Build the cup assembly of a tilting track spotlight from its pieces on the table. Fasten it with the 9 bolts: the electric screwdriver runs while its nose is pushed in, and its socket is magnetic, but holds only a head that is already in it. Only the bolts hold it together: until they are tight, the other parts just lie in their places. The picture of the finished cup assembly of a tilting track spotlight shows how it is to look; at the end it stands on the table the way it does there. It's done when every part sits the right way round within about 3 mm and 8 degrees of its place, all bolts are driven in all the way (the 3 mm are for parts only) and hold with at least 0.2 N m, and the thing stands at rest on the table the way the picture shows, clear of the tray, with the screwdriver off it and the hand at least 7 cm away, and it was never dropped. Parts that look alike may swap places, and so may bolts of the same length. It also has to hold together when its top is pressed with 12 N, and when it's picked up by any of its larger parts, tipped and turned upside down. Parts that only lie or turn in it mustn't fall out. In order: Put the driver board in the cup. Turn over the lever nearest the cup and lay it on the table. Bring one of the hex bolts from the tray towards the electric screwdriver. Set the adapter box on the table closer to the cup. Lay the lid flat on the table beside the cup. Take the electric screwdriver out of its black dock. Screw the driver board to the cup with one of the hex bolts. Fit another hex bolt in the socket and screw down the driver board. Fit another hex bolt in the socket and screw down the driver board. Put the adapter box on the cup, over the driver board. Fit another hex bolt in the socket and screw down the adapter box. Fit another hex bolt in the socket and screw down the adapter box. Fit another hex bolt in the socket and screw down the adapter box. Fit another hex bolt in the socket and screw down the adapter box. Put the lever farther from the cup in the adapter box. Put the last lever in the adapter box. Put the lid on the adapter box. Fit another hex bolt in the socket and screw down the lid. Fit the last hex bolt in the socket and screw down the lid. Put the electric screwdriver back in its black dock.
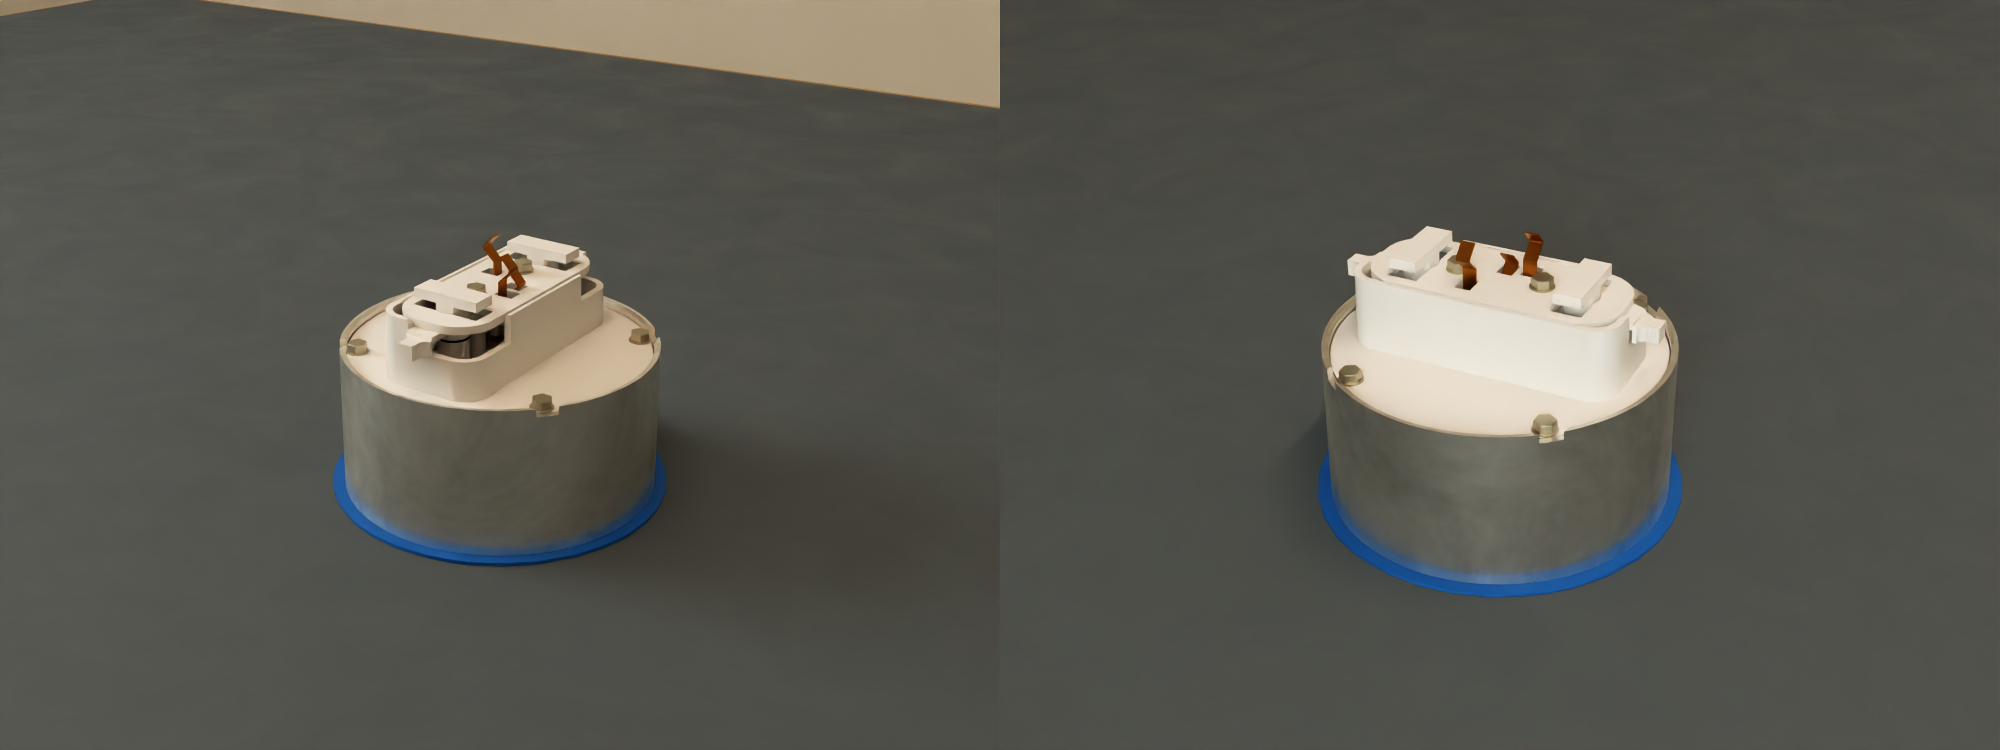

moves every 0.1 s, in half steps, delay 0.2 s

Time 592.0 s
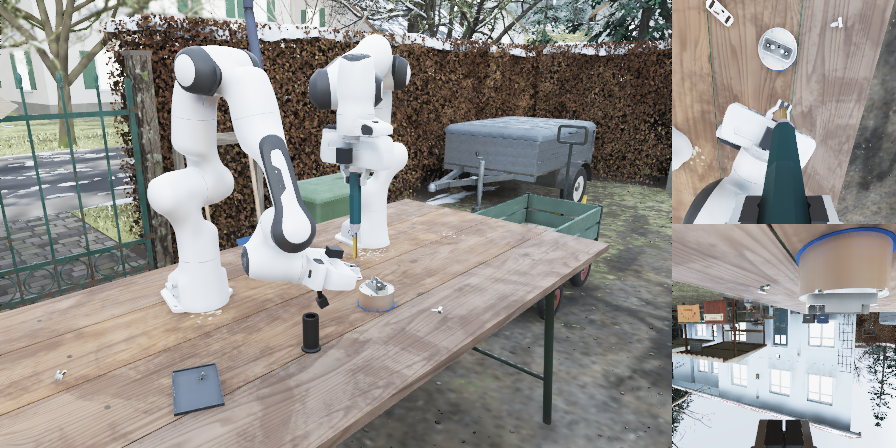C517 R517620536590523537462500593002e434498546 L515564535500600499576499435028e534500654

hold
R500500500
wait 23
L500498500500502500500
L502500500500506500500
L502500502500512500500
L504502502500522500500
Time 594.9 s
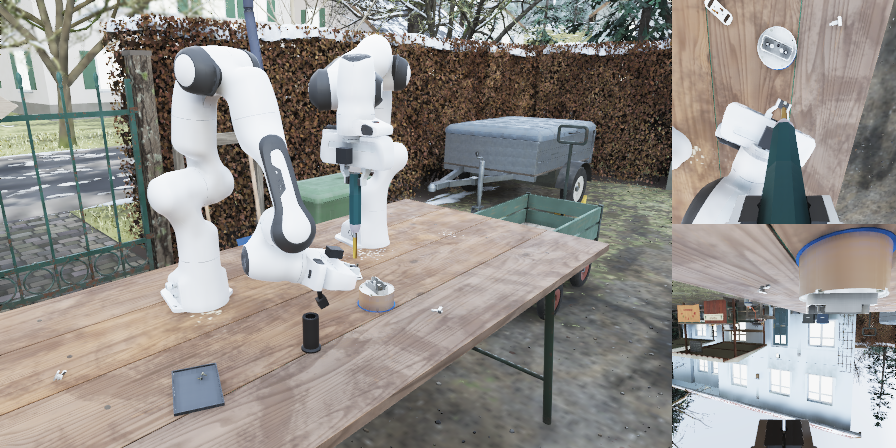C517 R517620536590523537462500593002e434498546 L515564535500600499575499434028e534499654

L504504502500530500500
L506506502500532500500
L506504502500530500500
L506504502500528500500
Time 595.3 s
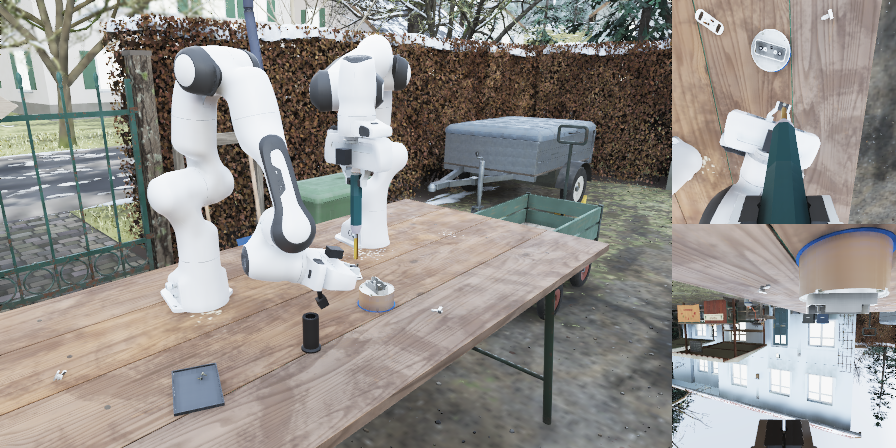C517 R516620536590523537462500593002e434498546 L515565536500600499562499421028e535499654

L504506502500524500500
L502506502500516500500
L500504502500510500500
L500504502
